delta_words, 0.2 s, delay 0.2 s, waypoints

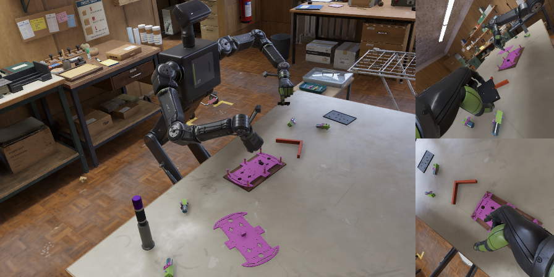R 112 857 1369, -20 54 82, 71 66 -26, 41, tips 15 10 127, 15 87 128, 6 44 71, -10 40 63, -21 39 56. L 321 864 1733, -5 86 -52, 9 52 85, 32, tips 15 -15 124, 16 -79 125, 6 -45 63, -10 -43 56, -22 -41 51. Base. Camera 1759, -5 52 85, 100 9 0

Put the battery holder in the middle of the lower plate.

R right 30 away 20 tipaway 18 cw 6 tipleft 7 close 7t500504499i500495500m500500495r500500496l500500497 L left 40 up 10 near 60 tipnear 12 cw 3 tipright 5 close 14t501482497i501518497m500500501r500500500l501500501 B500500500
